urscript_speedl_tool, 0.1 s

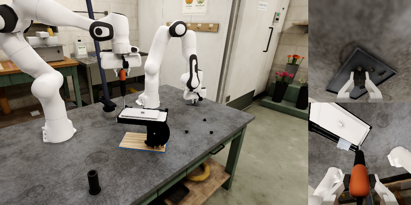R -161 254 931, 1 100 -1, -94 0 -35, 34. L 357 630 1445, 0 100 0, -96 0 -29, 2. Camera 649, 1 41 91, 100 -2 0

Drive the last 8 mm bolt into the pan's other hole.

speedl(in_tool([-0.005, -0.035, -0.089, 0.00, 0.03, 0.00]), a=5) # right
rq_move(178) # right
speedl(in_tool([0.026, 0.027, -0.081, -0.11, 0.05, 0.09]), a=5) # left
rq_move(255) # left
